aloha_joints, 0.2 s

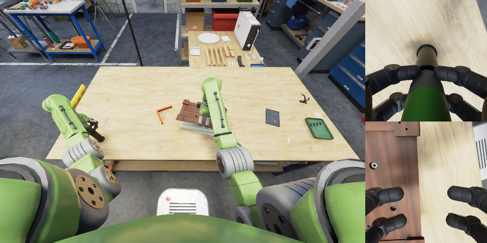R joints -11 -9 79 41 61 -150 -91, 508 -121 197, -4 -3 -100, -96 28 3, 47, tips 19 -32 131, 18 32 131, -18 32 130, -18 -32 131. L joints 43 23 37 40 43 -124 -30, 477 569 118, 1 0 -100, -87 50 -1, 13, tips 18 15 129, 18 -14 130, -18 -12 129, -18 13 130. Torso joints 735. Base. Camera 104 3 808, 55 0 -84, 1 -100 0
[0.755, 0.407, 0.640, 0.696, 0.754, -2.160, -0.523, 0.10, 0.018, 0.015, 0.129, 0.018, -0.014, 0.130, -0.018, -0.012, 0.129, -0.018, 0.013, 0.130, -0.184, -0.149, 1.374, 0.717, 1.061, -2.618, -1.597, 0.38, 0.019, -0.032, 0.131, 0.018, 0.032, 0.131, -0.018, 0.032, 0.130, -0.018, -0.032, 0.131, 0.735, 0.000, 0.000, 0.000]

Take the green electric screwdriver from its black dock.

[0.756, 0.404, 0.642, 0.697, 0.755, -2.161, -0.524, 0.00, 0.018, 0.000, 0.120, 0.018, 0.012, 0.112, -0.018, 0.012, 0.112, -0.018, -0.012, 0.112, -0.184, -0.151, 1.376, 0.718, 1.062, -2.618, -1.596, 0.38, 0.019, -0.032, 0.131, 0.018, 0.032, 0.131, -0.018, 0.032, 0.130, -0.018, -0.032, 0.131, 0.735, 0.000, 0.000, 0.000]
